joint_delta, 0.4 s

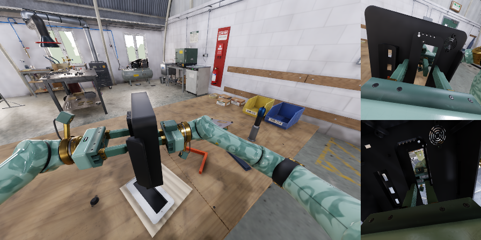R joints 67 38 -49 106 142 -49 -45, 514 -8 271, 0 100 0, -100 0 0, 22. L joints 72 40 -52 107 146 -47 135, 514 7 287, 0 -100 0, -100 0 0, 60. Torso joints 204. Base. Head -19 30. Camera 214 -30 502, 82 -29 -50, -33 -94 0

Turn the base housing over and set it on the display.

R496496502499500502495538 L499500501500501501499490 B500500500
